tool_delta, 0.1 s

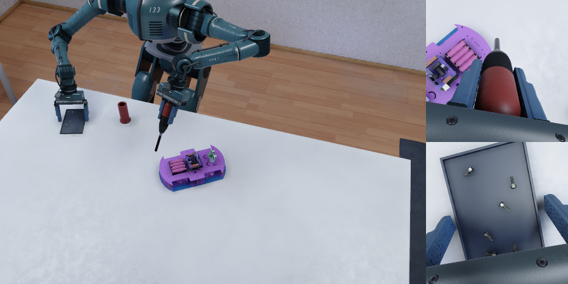R -604 1363 1366, 1 92 -38, -100 0 -3, 107. L -171 1145 1148, -31 85 -43, -80 1 60, 35. Base. Camera 1378, 0 74 67, 100 0 0

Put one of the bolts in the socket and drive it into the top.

R499497503500500500503 L500500500500500500465 B500500500
